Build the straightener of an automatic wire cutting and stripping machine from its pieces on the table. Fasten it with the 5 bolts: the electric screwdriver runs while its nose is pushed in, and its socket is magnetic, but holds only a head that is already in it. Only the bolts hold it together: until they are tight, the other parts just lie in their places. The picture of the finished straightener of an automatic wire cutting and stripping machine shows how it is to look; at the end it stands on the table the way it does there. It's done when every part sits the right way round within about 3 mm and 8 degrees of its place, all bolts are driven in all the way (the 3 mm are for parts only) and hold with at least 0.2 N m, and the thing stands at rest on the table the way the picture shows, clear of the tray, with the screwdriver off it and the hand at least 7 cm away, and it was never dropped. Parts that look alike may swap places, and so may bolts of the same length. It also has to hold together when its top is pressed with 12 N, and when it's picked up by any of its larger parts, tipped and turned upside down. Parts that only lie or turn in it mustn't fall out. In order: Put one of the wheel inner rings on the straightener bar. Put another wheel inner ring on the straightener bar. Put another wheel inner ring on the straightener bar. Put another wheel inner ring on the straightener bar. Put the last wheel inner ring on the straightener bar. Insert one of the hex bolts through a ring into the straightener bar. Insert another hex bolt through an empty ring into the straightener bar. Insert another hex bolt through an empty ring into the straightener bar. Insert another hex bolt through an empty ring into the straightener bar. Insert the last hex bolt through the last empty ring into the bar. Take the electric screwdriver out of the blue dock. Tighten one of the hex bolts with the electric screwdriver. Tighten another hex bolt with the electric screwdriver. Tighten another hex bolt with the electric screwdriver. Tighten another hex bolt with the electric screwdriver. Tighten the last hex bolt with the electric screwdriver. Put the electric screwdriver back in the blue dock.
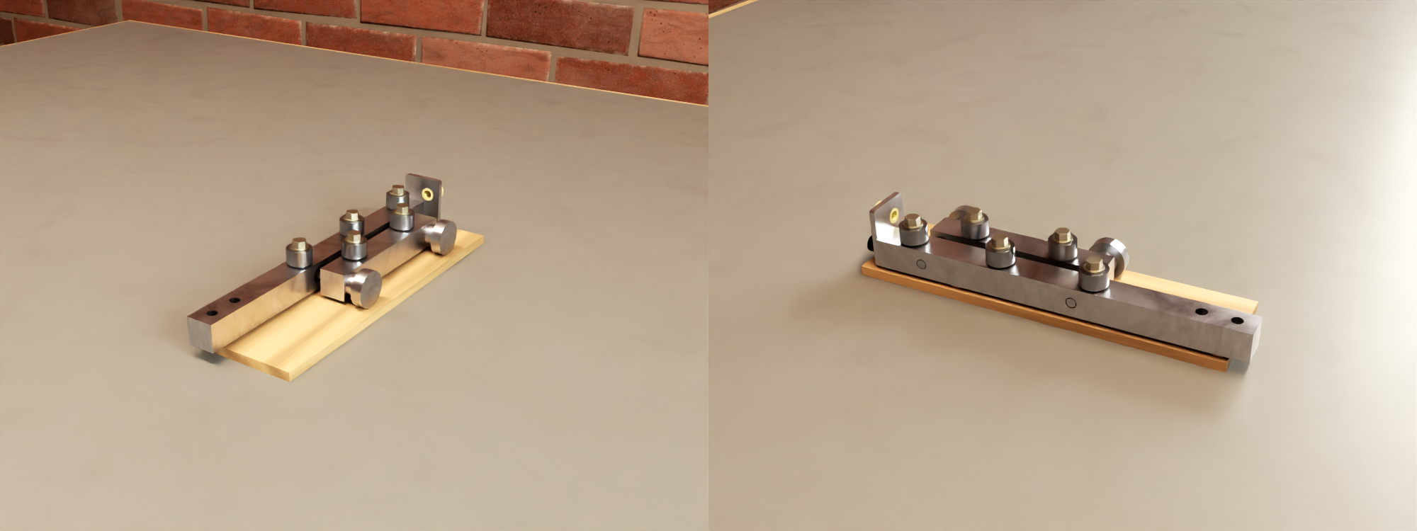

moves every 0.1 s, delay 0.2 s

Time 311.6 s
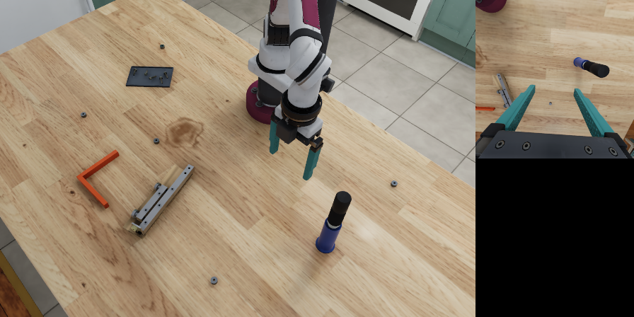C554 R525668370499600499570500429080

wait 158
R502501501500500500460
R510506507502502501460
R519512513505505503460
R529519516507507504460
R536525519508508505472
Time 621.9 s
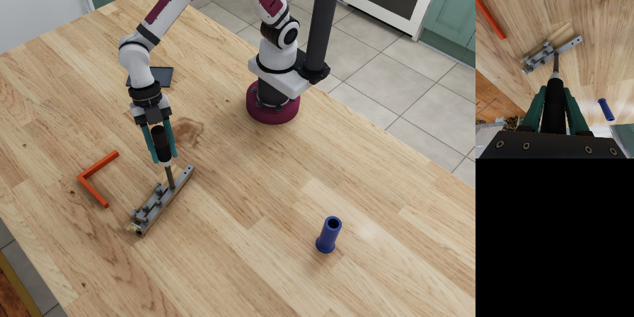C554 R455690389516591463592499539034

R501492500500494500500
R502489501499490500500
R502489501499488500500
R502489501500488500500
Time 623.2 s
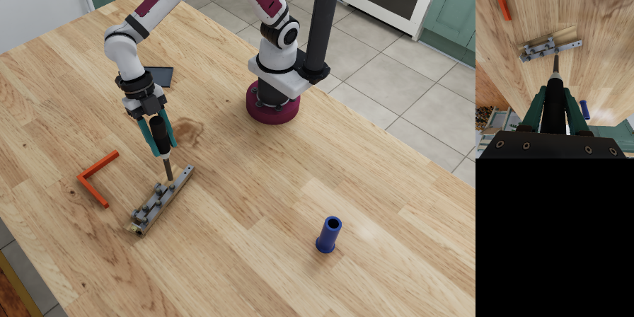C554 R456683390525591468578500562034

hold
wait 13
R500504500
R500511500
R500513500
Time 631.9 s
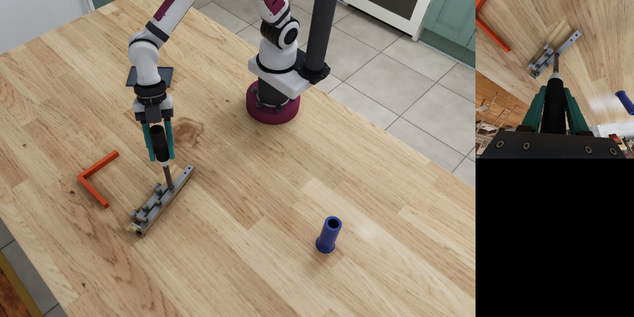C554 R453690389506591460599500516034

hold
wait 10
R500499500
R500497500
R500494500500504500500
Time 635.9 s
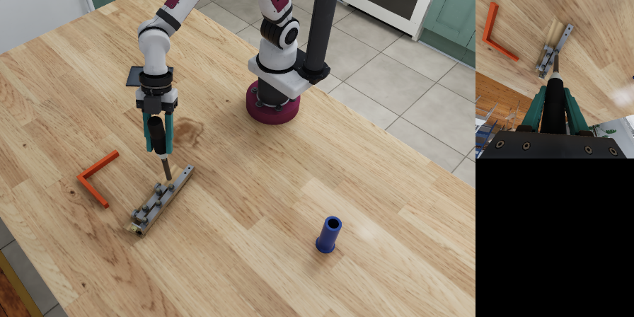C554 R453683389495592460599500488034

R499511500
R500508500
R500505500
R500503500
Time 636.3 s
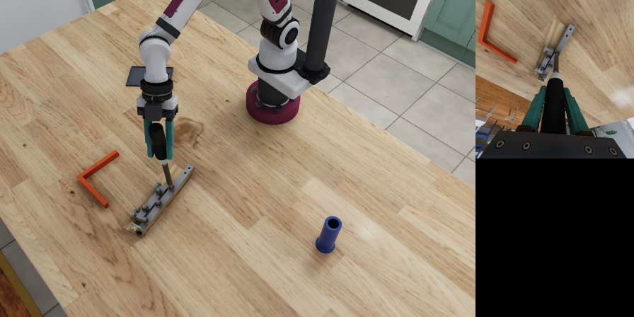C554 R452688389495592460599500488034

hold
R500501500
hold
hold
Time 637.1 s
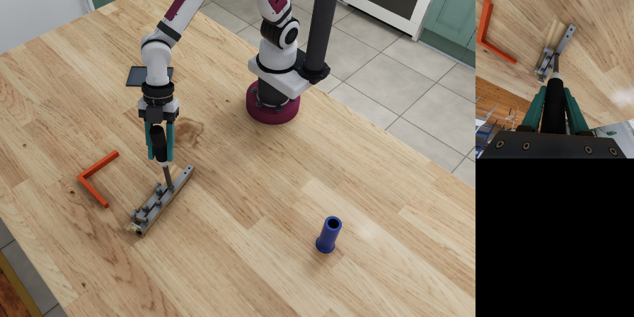C554 R452690389495591460599500488034

R501502500
hold
R501501500
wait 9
R501500500
R501497500
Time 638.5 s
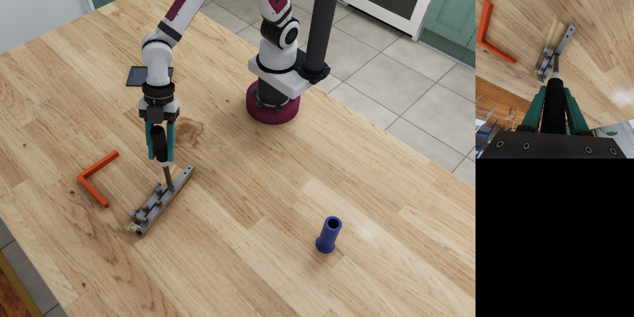C554 R453690389494591460599501488034

R501495500500496499500
R500493500500490500500
R500493500499487501500
R501493500499486500500
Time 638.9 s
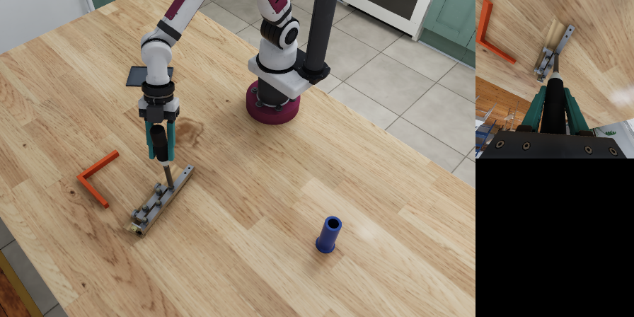C554 R453689389496592460600500490034

R501493500500486500500
R501493500500486500500
R501493500499486500500
R501493501499486500500
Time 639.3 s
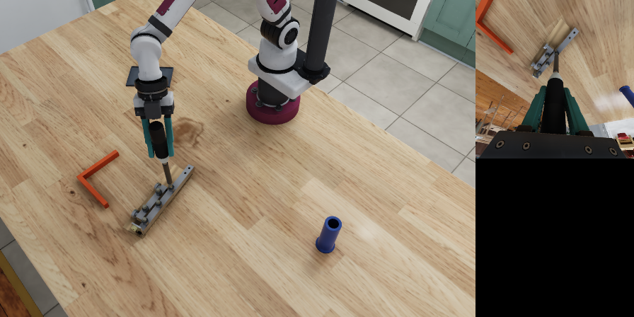C554 R453686389504591460599500511034

R501494501500486500500
R502494500500486500500
R501495500499490500500
hold
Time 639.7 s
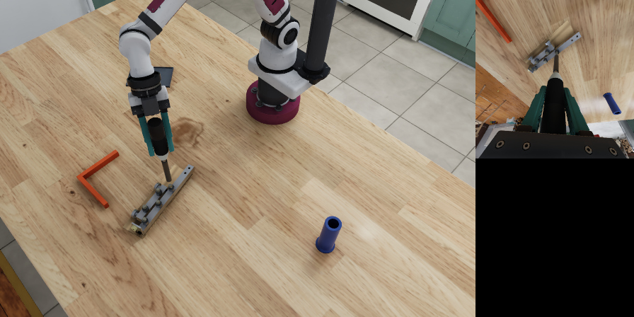C554 R454684389513591461595500532034

hold
hold
hold
hold
hold
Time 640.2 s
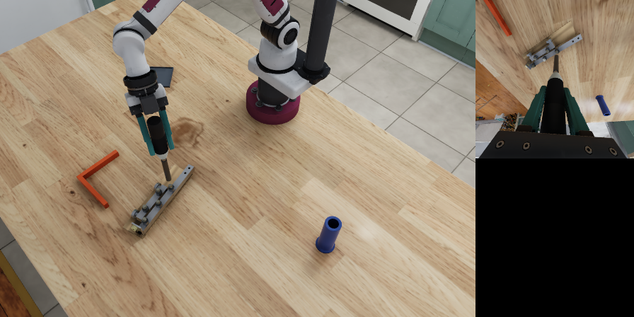C554 R454683389517591462591500541034

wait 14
R500503501
R499510501
R499513500
R500511500
R500508500
R500505500
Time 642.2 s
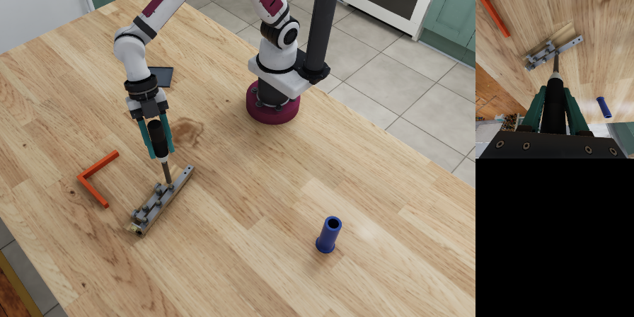C554 R454687390517591462591500540034

R500503500
R500502501
hold
R500500500
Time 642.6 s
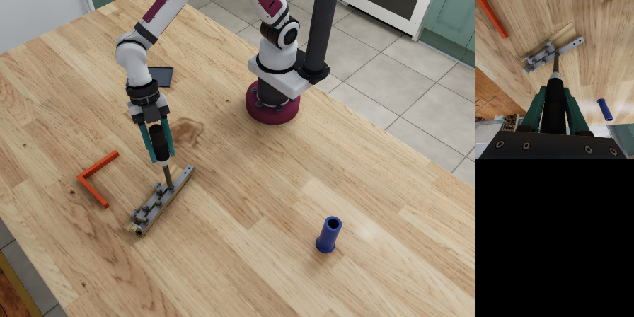C554 R454690389517591462591500541034

R500500500
hold
R501500500
hold
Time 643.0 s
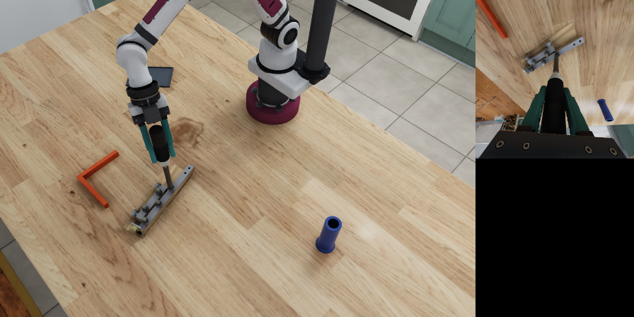C554 R454690390517591462591500541034

R501500501
hold
hold
hold
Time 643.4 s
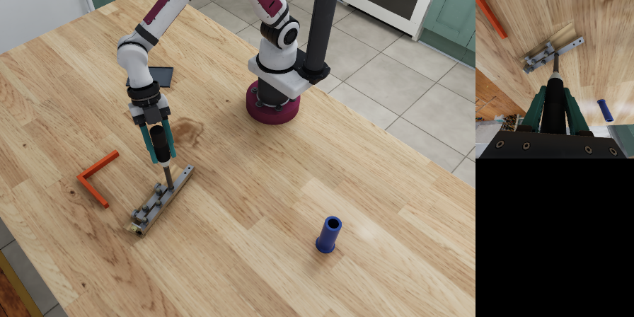C554 R455691390517591462591500541034

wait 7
R500499500
hold
R501499500
R501500500
hold
R500500500
R500500500500500500500
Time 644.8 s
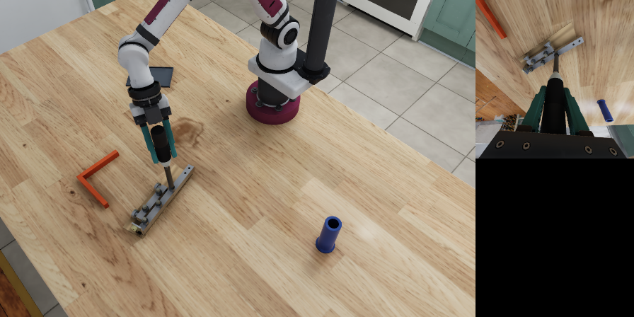C554 R455691390517591462591500541034

hold
R500501500
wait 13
R500499500
R500498500
hold
hold
R500500500
hold
R500500500
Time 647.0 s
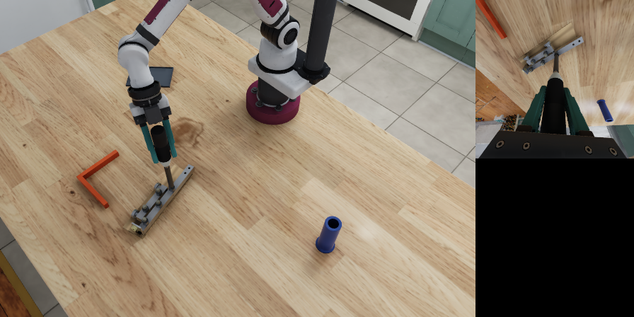C554 R455691390517591462591500540034

R500500500
hold
R500501500
R500501501
hold
R499501501
hold
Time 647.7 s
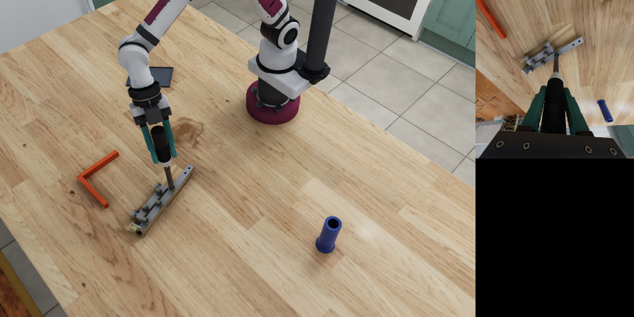C554 R455691390517591462591500541034

R498501500
R499501498
R500501498
R502501498
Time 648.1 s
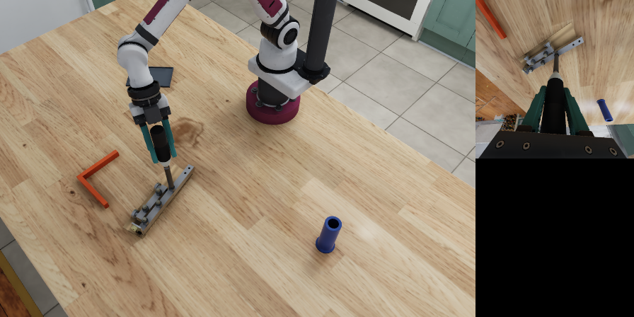C554 R455691390517591462591500540034

R502501500
R502501501
R501501502
R500501502
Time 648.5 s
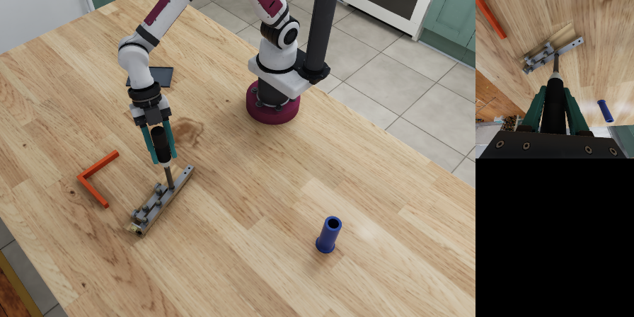C554 R455691390516591463591500540034

R499501501
R499501500
R499501499
R500501499
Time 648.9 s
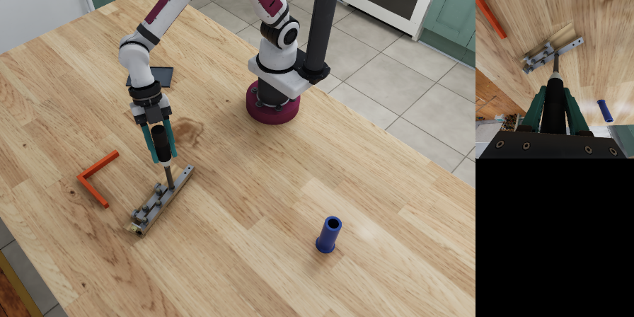C554 R455691390516591461591501541034

hold
hold
hold
hold
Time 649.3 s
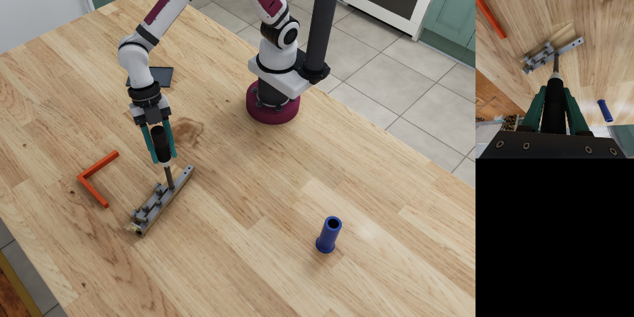C554 R455691390517591462591500541034

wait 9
R500499500
R500498500
hold
hold
hold
R500500500
hold
R500500500
R500500500
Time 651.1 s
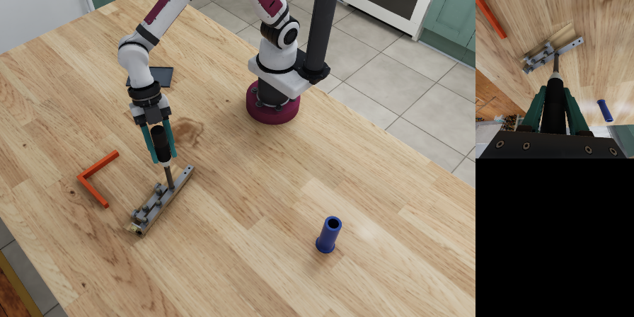C554 R455691390517591462591500541034

R500501500
R499501500
hold
R499501499
R500501498
R501501499
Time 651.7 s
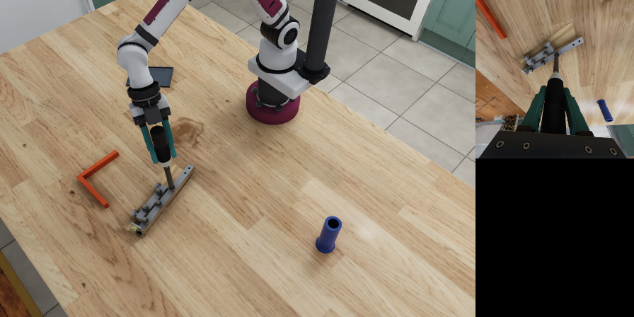C554 R455691390517591462591500541034

R502501500
R502501501
R501500502
R500501502
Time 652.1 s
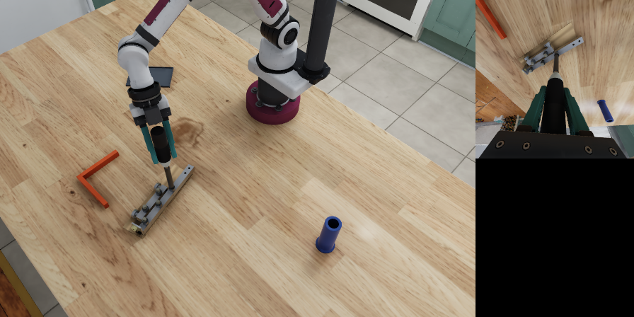C554 R455691390516591463592500540034

R499501501
R498501500
R498501499
R500501498
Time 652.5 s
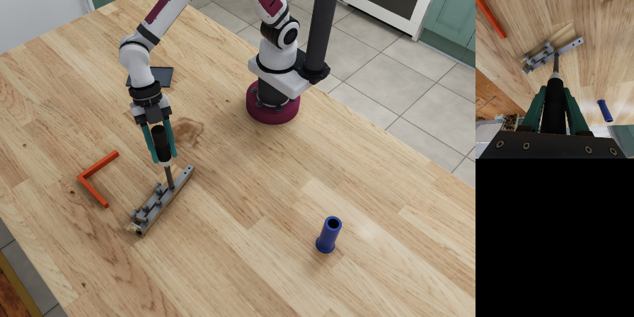C554 R455691390517591462591500541034

hold
hold
R500501501
hold
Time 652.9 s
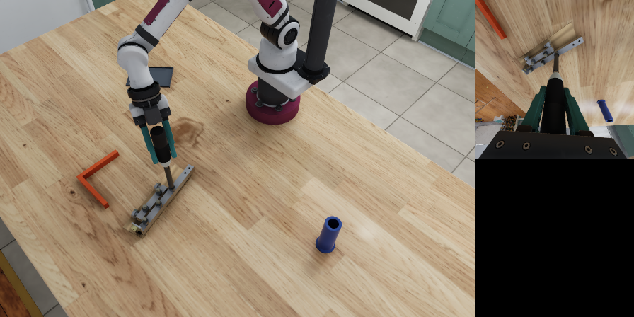C554 R455691390517591463591500540034

hold
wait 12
R500502500
R500504500
R500504500
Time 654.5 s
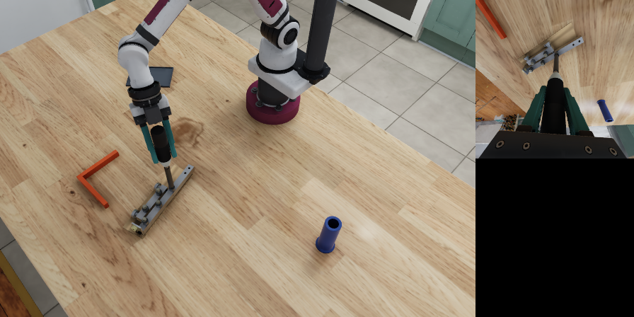C554 R455691390517591462591500541034

R500504500
hold
hold
R500503500
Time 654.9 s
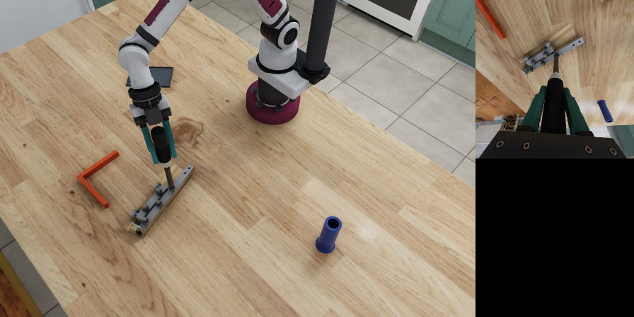C554 R455692390517591462591500541034

R500504500
hold
R500504500
hold
